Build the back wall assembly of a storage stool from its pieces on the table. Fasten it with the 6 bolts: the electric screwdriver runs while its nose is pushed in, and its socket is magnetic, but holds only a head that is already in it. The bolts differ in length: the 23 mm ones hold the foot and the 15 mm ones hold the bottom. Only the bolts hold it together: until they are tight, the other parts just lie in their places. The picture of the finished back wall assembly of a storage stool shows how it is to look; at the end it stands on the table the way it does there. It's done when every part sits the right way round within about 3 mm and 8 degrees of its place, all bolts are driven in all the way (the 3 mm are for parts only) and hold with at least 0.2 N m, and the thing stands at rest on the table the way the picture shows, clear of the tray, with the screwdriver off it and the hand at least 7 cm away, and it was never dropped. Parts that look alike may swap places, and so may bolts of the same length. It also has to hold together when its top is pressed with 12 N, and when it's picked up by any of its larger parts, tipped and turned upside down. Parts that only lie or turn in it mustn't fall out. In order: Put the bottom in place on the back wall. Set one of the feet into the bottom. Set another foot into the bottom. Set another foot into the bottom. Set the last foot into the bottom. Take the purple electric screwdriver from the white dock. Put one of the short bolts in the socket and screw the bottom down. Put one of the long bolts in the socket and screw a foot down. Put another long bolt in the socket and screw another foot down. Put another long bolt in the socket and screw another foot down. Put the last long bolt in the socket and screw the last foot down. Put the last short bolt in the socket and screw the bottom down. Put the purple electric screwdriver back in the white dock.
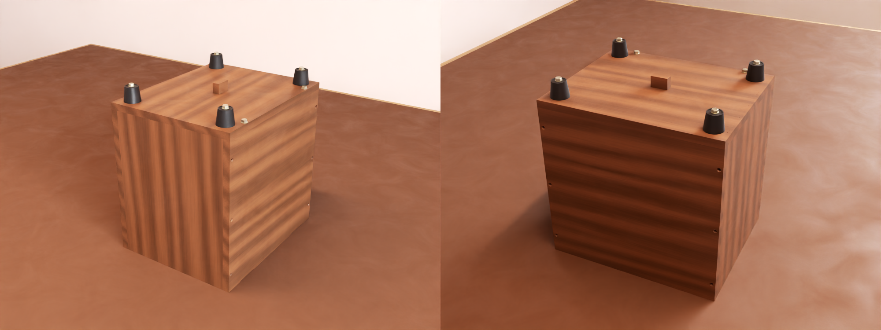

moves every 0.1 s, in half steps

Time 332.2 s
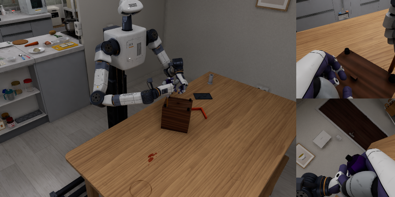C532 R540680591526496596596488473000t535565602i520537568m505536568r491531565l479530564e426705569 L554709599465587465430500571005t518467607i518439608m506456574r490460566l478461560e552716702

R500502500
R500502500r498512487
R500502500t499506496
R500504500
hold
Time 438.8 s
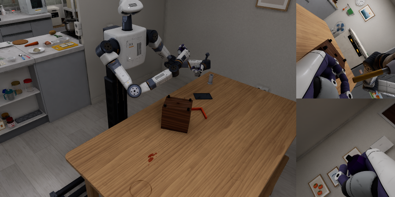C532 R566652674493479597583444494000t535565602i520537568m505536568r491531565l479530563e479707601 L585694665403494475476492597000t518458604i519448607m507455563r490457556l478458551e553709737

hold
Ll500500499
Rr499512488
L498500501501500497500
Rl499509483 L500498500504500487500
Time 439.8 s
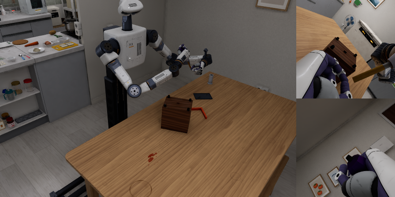C532 R566652674493479597583444494000t535565602i520537568m505536568r491531565l479530563e479707601 L585695665405519477475492596000t518457605i519447607m506455563r490457556l478458550e558705740

L500496500505502479500
L500498500
L500500500502500499500
hold
hold
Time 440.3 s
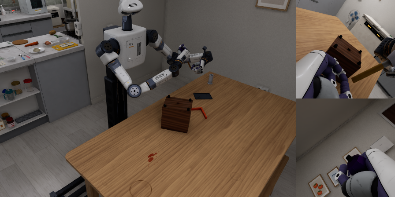C532 R566652674493479597583444494000t535565602i520537568m505536568r491531565l479530563e479707601 L586694665407531479475491596000t518457605i519447607m506455563r490457556l478458550e559703741

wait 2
Ri501509489 L498502501498500505500
L500506500495498516500
L500510500493498526500
Rl500509483 L500510500493498533500
L498508501491498534500
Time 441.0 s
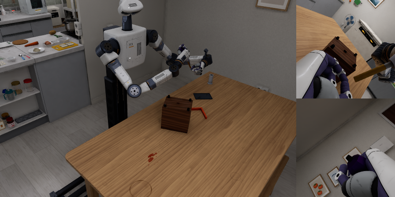C532 R566652674493479598583444494000t535565602i520538568m505536568r491531565l479530563e479707601 L585695665404518477475491597000t518457605i519447607m506455563r490457556l478458550e557706739

L498506501491498534500
Rt498504498r498512487 L498506501493498531500
L500504500496498518500
hold
hold
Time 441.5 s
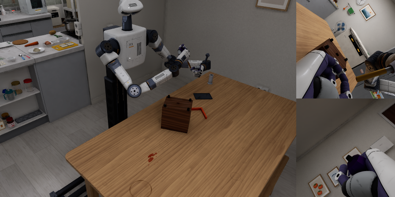C532 R566652674493479598583444494000t535565602i520538568m505536568r491531565l479530563e479707601 L585696665403495475476491597000t518457605i519447607m506455563r490457556l478458550e554709737

hold
Rr499512487l499509483
hold
hold
hold
hold
hold
hold
hold
Rt499504497
hold
hold
hold
hold
Rl500509483
hold
hold
Ri502509488
Rt499503498
hold
hold
hold
hold
Rl499509483
Rm500510490
hold
Ri501509488
Rr498512488
hold
hold
hold
hold
hold
Rr499512488
hold
hold
hold
Ri501509489
hold
Rt498504498
hold
Rl500509483
Rt499504498
hold
hold
hold
hold
hold
hold
Rm499509489l499509483
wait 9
Rt499505497m500510489
Rr498512487
hold
hold
hold
hold
Rm500510490
hold
hold
Rl500509483
Rr499512488
Rt498504497
hold
hold
hold
Ri502509488
hold
hold
hold
Rl499509483
hold
hold
Rt499504498i501509488
hold
hold
hold
hold
hold
hold
Rr499512487
hold
hold
hold
hold
Rm500509489
hold
hold
Rl500509483
hold
hold
Rr498512488
hold
hold
hold
hold
hold
Rm500510490
hold
hold
hold
Rl499509484
hold
hold
hold
hold
hold
hold
hold
hold
Rt498504497
hold
hold
hold
hold
hold
Rr499512487
hold
Rm499510489
hold
hold
hold
Ri501509489
hold
Rt499503498l500509483
hold
hold
Rm500510489
hold
hold
Rr499512488
hold
hold
hold
hold
Rt499503499l499509484
hold
hold
Rt499504498
hold
Rr498512488
Ri502509488
Rt499504497m500510490
hold
hold
R498496501 L498502501502498499500t500499500i500502499m501500501r500501501l500500501
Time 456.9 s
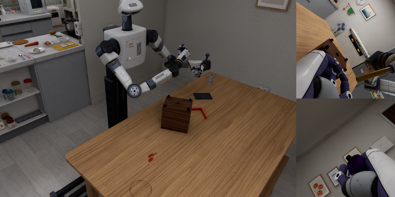C532 R566652674493479597583444494000t535565602i520537568m505536568r491531565l479530563e479707601 L585696665403495475476491597000t518457605i519447607m506455563r490457556l478458550e554709737

R497494499 L497506504502494495500t500504501i500497500m501502504r500502503l501501503
R494488497e501490481 L498512505503486489500t500509503i499493501m500500506r500501505l501502507
R489482497e502486474 L497520508504480482500t500510503i499492501m499501508r500502508l501502505
R487474496r499512487e503480467 L496530509509470475500t500506501m499500507
R484466495e505476461 L492536511513462468500m500501504r500502503l500500502
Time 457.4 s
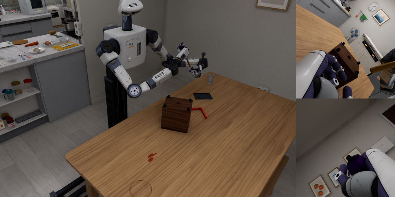C532 R564648673493479597583444494000t535565602i520537568m505536568r491531565l479530563e479705597 L585701666409510459458491590005t518467607i518439608m506456573r490460565l479461557e548710743

R484458495e509470457 L490540512516458467500m500500502r500500502l500500502
R486452494e512464458 L490542512518456466500
R489452497e513464464 L494544510521456467500l500500502
R492456497i501509489 L494542510524456467500
R496466500m500509489 L491544509526456468500
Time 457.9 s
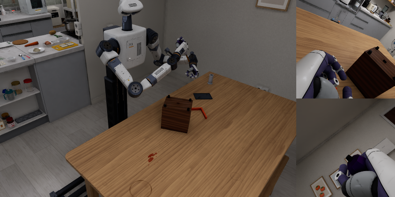C532 R561637672493479598583444494000t535565602i520537568m505536568r491531565l479530563e482697588 L584713668437542435426494567005t518467607i518438608m506457574r490460566l478461560e530712755

R497474499 L489542510527454470500
R500486500 L489544508531456473500
L489544506533456476500e425506508
R500498500l500509483 L490546503535456480500
L489546501535456481500
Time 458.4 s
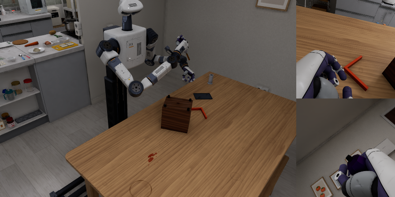C532 R561635672493479598583444494000t535565602i520537568m506536568r491531565l479530563e483695587 L583725670475570434406498534005t518467607i518438608m506457574r490460566l478461560e511713759

L491546500538458482500
L494548501540458486500
Rt498504498 L495548503540456490500e450536427
L495548503542456494500e473528440
L495548503541458497500e499520455
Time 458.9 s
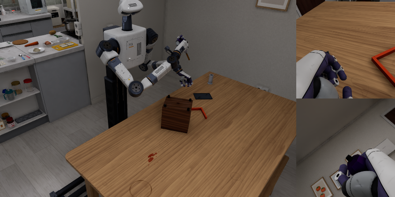C532 R561635672493479597583444494000t535565602i520537568m506536568r491531565l479530563e483695587 L583736671501589454400502501005t518467607i518438608m506457574r490460566l478461560e498720745

L496552500540460499500e521518462
L498554501537464501500e531514468
L500554500530470502500e534510475
Rm500510490r498512488l499509484 L501550502523478501500e526508480
L498544501514486502500
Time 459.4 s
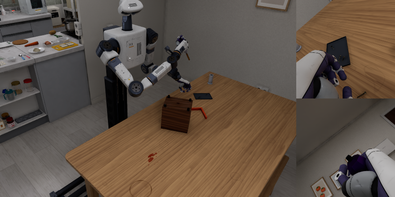C532 R561635672493479597583444494000t535565602i520538568m506536568r491531565l479530563e483695587 L583751672510598483404505472005t518467607i518438608m506457574r490460566l478461560e503724738

L498534501508492503500
Rt499504497 L497524499
Ri501509488 L500514500
hold
hold
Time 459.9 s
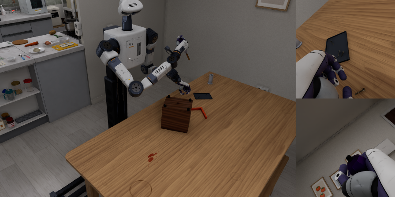C532 R561635672493479598583444494000t535565602i520537568m506536568r491531565l479530563e483695587 L582755672510598485405505470005t518467607i518438608m506457574r490460566l478461560e503724736

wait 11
Rr499512487
Rt498504498
hold
hold
hold
hold
hold
hold
Rm499509489
hold
hold
Rr499512488
hold
hold
Rl500509484
hold
Rt499504497
hold
Rm500510490
Rt499504498
hold
hold
hold
hold
hold
Ri502509488
hold
hold
Rr498512488
Rm500510489
hold
Rl499509484
hold
hold
hold
hold
hold
hold
hold
Ri501509488
Rr499512487
L499502498
L499510498
L500520496e505498506
L501534493e513496511
L503544492501500497500
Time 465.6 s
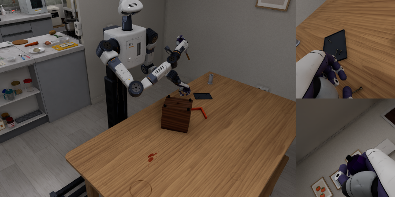C532 R561634672493479597583444494000t535565602i520537568m505536568r491531565l479530563e483695587 L582759671510598485405505470005t518467607i518438608m506457574r490460566l478461560e504724737

L502548490e506500503
L500546491e512500505
L499536494
R500498500t498504497 L499526498
L500516500
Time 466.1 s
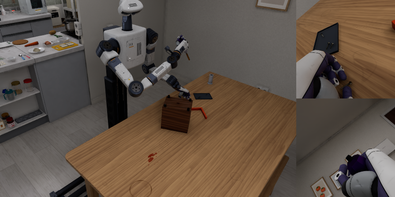C532 R561635672493479598583444494000t535565602i520537568m505536568r491531565l479530563e483695587 L583769670511598486405506470005t518467607i518438608m506457574r490460566l478461560e505724738

L500508500
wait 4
Rt499504498l500509484
L500502500
L500504500
L500506500
Lt500501500
L500508500t499500500i500502499
Rr498512488 Lt500497499i500504498m500500499r500500499l501500499
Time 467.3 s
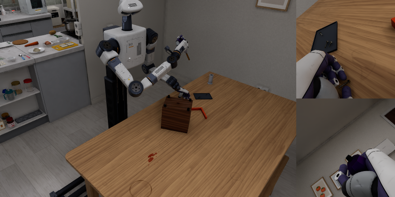C532 R561634672493479598583444494000t535565602i520537568m505536568r491531565l479530563e483695587 L583770669511598485405506470005t517467605i518439608m506457574r490460566l478461560e505724737

Lt501495499i501506497m500500497r500500497l501500497
L501506502t501493498i501507497m500500497
L501506502m500500497r500500497l501500497
L501506502m500500497r500500497l500500498
Lt500499501i500501500m500500497r500500497l500500498
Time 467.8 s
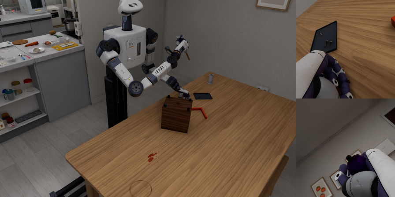C532 R561634672493479597583444494000t535565602i520537568m505536568r491531565l479530563e483695587 L583771669511598485405506470000t518460603i519446605m506457569r490460562l479461556e505724737

L501506502t500498500i500503499m500500497r500500497l500500498
Ri501509489l499509484 L501508502m500500497r500500497l500499498
Lt500497500m500500497l500499498
Li501504499r500499498l500499498
Lt500496500m500499498l500499498
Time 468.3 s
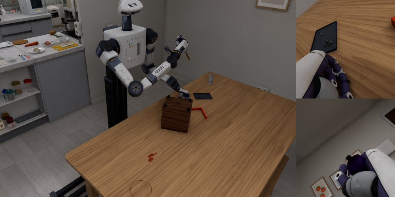C532 R561634672493479598583444494000t535565602i520538568m505536568r491531565l479530563e483695587 L583771669511598485405506470000t518460603i519446605m506457564r490459558l479459552e505724737

Lr500499498
Lm500499499r499499499l500499499
Lt500495499i500504498m500499499r499499499
Rr499512488 Lr499499499
Lr500498499
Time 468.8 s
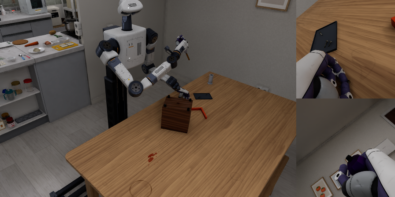C532 R561634672493479597583444494000t535565602i520538568m505536568r491531565l479530563e483695587 L583770669511598485405506470000t518460603i519446606m506455563r490458556l478458551e505724737

Le405514417
L501508502t500496500i501504499
L495504503t500497500e451504458
L496500502t500498500i500503499e508498511
L498496501
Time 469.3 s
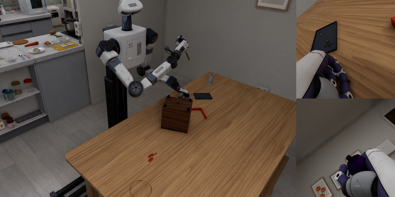C532 R561635671493479597583444494000t535565602i520538568m505536568r491531565l479530563e483695587 L583770669510598486405506470000t518459605i519446606m506455563r490457556l478458551e495726728

L501490502t500501500i500502499m500500501e517498516
L500484500t500499499r500501501l500500501e522498520
L500478500t500497499i500504499e525496521
Rl500509484 L500476500e523498517
L503472501r500499499l500500499e522496516
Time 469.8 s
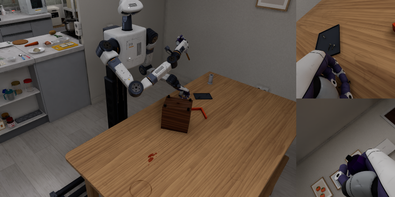C532 R561635672493479597583444494000t535565602i520538568m505536568r491531565l479530563e483695587 L583766670511598486405506470000t518460605i519447607m506455563r490458557l478458552e499725733

L502474499i501504498m500500499e524498515
L502476499t501496498
hold
Rr499512487 L500494500
Lt500496498
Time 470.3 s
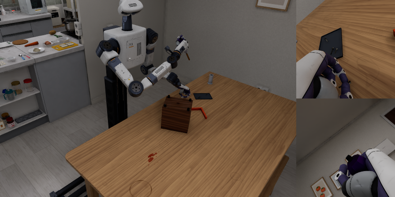C532 R561635672493479597583444494000t535565602i520538568m505536568r491531565l479530563e483695587 L583762670511598485405506470000t518460605i519447607m506455562r490457556l478458551e502725735

hold
Ri502509488
hold
hold
Rt498504497
hold
Rl499509484
hold
hold
Ri501509488
Rt499503498
hold
Rr498512488
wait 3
Rt499503499
Lt501496498
hold
hold
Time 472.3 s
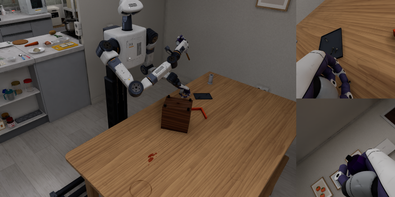C532 R561635672493479597583444494000t535565602i520537568m505536568r491531565l479530563e483695587 L583762670511598486405506470000t518460605i519447607m506455562r490457556l478458551e502725735

hold
hold
hold
hold
Rl500509484
Rt498504497
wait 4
Ri501509489
Li500503499
hold
Rr499512488
hold
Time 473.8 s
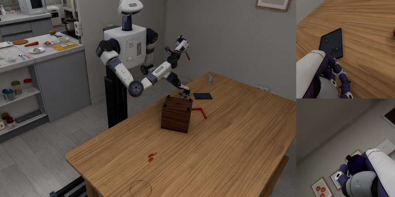C532 R561635672493479597583444494000t535565601i520537568m505536568r491531565l479530563e483695587 L583762670511598486405506470000t518460606i519447608m506455562r490457556l478458551e502725735

Rl499509484
R499498498 Le508498507
R503496494501502502500t499504498 L500498496497500499500
R510494484503504505500 L500496491495500498500e516496514
R517490468506508511500e492504493 L502490483489500497500e523494517
R526486450508512516500 L507484478486502494500
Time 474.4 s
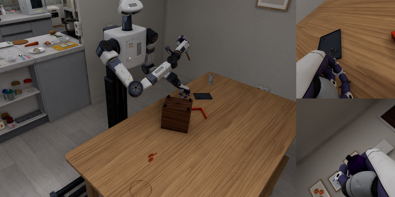C532 R562634669496477597584447491000t535565602i520538568m505536568r491531565l479530563e482696587 L583761668512598483405506470000t518460606i519447608m506455562r490457556l478458551e505724737

R535482432514516522500e484500483 L508478469480502492500
R541478418516520526500 L509472461477502490500
R545480409518522527500e485482463 L509466452469500489500
R548484407519522528500 L509462448467500488500
R551488408519522528500 L508458446464502487500e503504496
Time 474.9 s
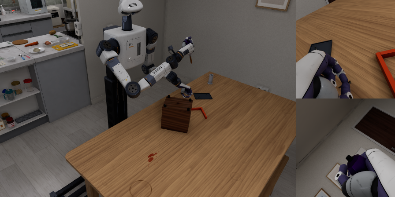C532 R574629648518464591590470470000t535565602i520538568m505536568r491531565l479530563e479692579 L586754657519590461405507469000t518460606i519447608m506455562r490457556l478458551e504725735

R551490408518522529500r499512487 L507454444464502487500e512500505
R548494407518522529500m500510490l500509484e488418430 L506452447462504488500e517498507
R546498411518522531500 L504448451463504490500
R543504410518522529500e486396435 L501446454463504490500
R543514414518522531500 L501444459463504490500
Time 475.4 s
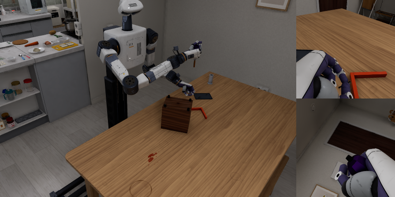C532 R587628625544458579587499451000t535565602i520538568m506536568r491531565l479530563e476673564 L588741643526571435405507470000t518460606i519447608m506455562r490457556l478458551e506725735

R542528420518522531500e490410460 L500446462464504492500e502500499
R541542427518522531500e494420471 L499446464465504493500e518498509
R540556430518522531500e496426479 L496444466465504493500
R535562434518522531500e502426486 L494444467465506493500e499502494
R534564435518522529500e507432492 L490444469465506493500
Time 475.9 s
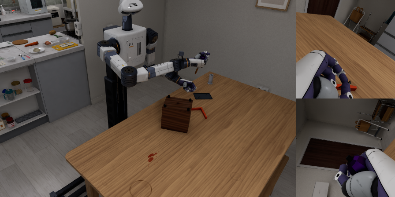C532 R598639606568460562573529439000t535565602i520538568m506536568r491531565l479530563e475656557 L587726633527547416404504472000t518460606i519447608m506455562r490457556l478458551e507725734

R533564438518520529500 L491444471468506494500e503504494
R531558448516518526500i502509488e521412509 L493450474470506495500e509494500
R526544459511514521500r498512488e527386517 L495454478475506495500
R516536471507510517500l499509484e525398523 L492468484478504498500e499502494
R509518479506506511500e517430520 L493472490483502498500
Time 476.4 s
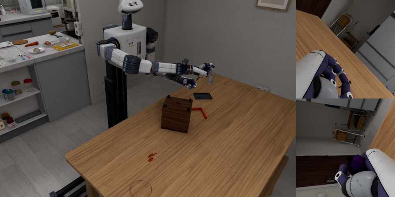C532 R605653593582468548557549434000t535565602i520538568m506536568r491531565l479530563e479637559 L586713626525525406403502475000t518460606i519447608m506455562r490457556l478458551e507724733

R503510489504504507500 L494482492489502497500
R503498496 L497486495495502498500e508498503
R501500502m500509489 L499494498497502499500
hold
R499500503499500503500
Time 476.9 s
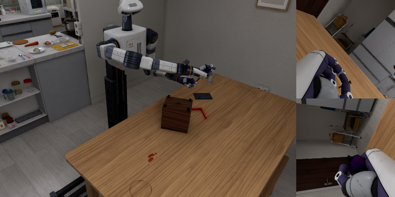C532 R606654591583469545555551434000t535565602i520537568m506536568r491531565l479530563e480633561 L585710625523520405403502477000t518460606i519447608m506455562r490457556l478458551e508726733

hold
hold
Ri501509488
hold
hold
hold
R500498500
Rl500509484
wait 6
Rm499510490
hold
hold
hold
hold
Rl499509484 Lt500495497
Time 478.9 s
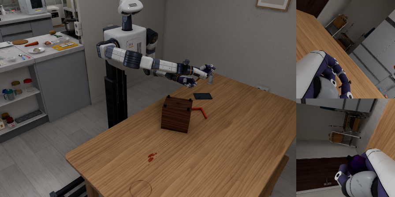C532 R606654591584469545555552434000t535565602i520538568m505536568r491531565l479530563e480632561 L585711625523520405403502477000t518460606i519447608m506455562r490457556l478458551e508726733

hold
Rm500510490
hold
R499500503
R498504505501500502500r499512487
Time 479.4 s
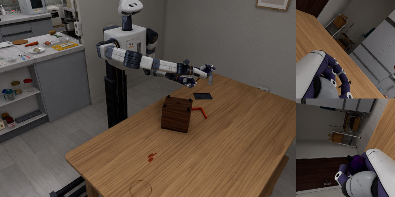C532 R606654591584469545555552434000t535565602i520538568m505536568r491531565l479530563e480632561 L585711625523520405403502477000t518459606i519447608m506455562r490457556l478458551e508726733

R498514510503498501500
R498524517504496500500l500509484
R497536524504496498500
R494544532505496497500
R493548538505496497500
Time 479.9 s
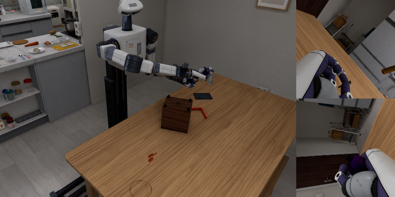C532 R605661596582467547557553437000t535565602i520538568m505536568r491531564l479530563e481640561 L585711625523520405403502477000t518459605i519447608m506455562r490457556l478458551e508726733

R492544536505496497500m500509489
R492536531504496498500e507532505
R495528525t499503498r499512488 Le500500500
R498518517
R499508512
